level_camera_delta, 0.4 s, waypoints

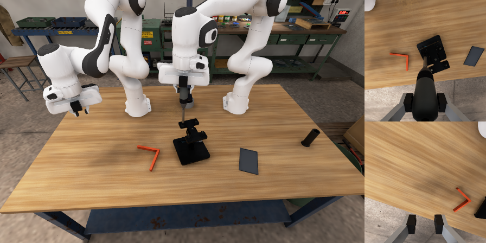R -449 491 567, -1 100 0, 88 1 47, 28. L 12 382 593, 0 100 0, 100 0 -9, 36. Camera 770, 1 69 72, 100 -1 0

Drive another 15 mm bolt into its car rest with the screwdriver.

R500500500500500500500 L501495496500484500464
